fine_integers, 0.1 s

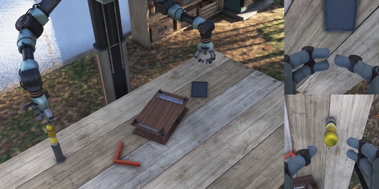R 370 -660 1039, -2 1 -100, -99 -15 2, 49, tips 0 -33 145, 12 33 146, -12 33 146. L 423 320 902, 0 0 -100, -78 -62 -1, 6, tips 0 12 129, 12 -11 130, -12 -11 131. Base. Camera 1525 -929 2012, -64 44 -63, 62 78 -8
37044,-65951,103910,23772,-20449,-344,4939,0,-3345,14488,1152,3313,14645,-1152,3295,14625,42265,31958,90184,-28230,13656,-16,604,0,1238,12939,1152,-1095,13032,-1151,-1058,13091,0,0,0

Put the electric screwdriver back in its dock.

done
